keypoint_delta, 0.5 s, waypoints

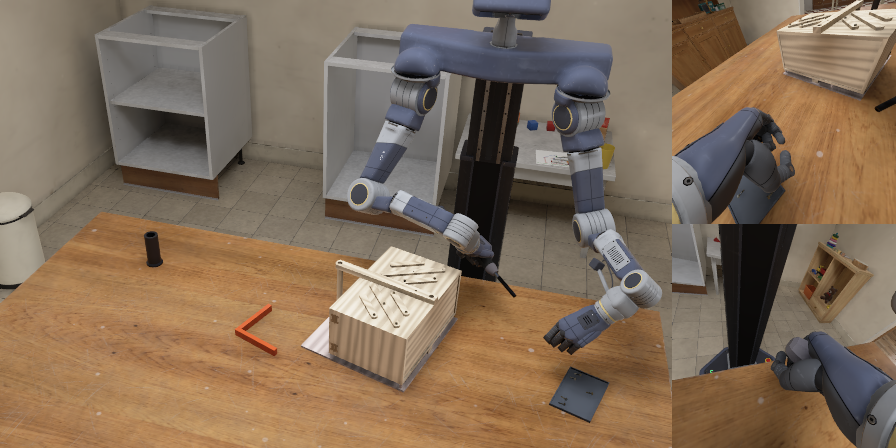R 378 1140 1611, -14 96 26, 81 -4 58, 0, tips 35 64 103, 20 38 67, 5 37 67, -9 33 63, -22 31 61. L 549 1143 1304, -20 91 37, 88 0 48, 3, tips 18 -34 106, 18 -61 108, 6 -44 74, -10 -40 66, -21 -39 60. Base. Camera 1230, 1 53 85, 100 -2 0

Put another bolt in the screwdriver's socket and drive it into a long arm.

R500499500500500499500500500t499500500i500507492m500507493r499510490l499510487 L512483494474507467487508442t500503500i499497500m500500499r500500500l499500499 B500500500
